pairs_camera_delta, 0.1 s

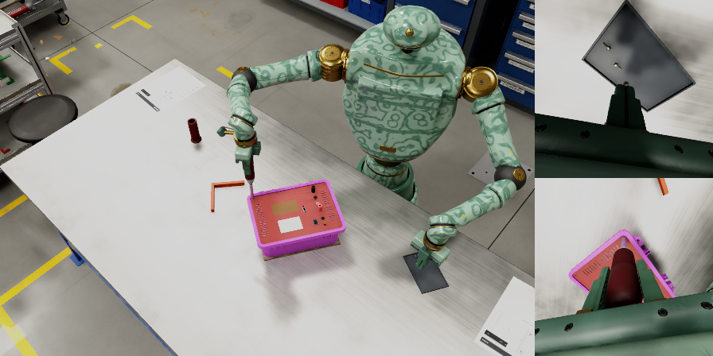R -62 -38 1653, 6 64 76, 21 -75 62, 35. L 510 288 1645, -9 68 73, 70 56 -44, 2. Base. Camera 1521, -6 -64 -76

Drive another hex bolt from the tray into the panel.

R: position x=+0 y=+2 z=+2 rotation rx=+0.1 ry=+0.4 rz=-0.4 grip=-13 | L: position x=-21 y=-10 z=-18 rotation rx=+4.9 ry=-13.7 rz=-6.6 grip=-2 | base forward=+0 left=+0 turn_left=+0.0
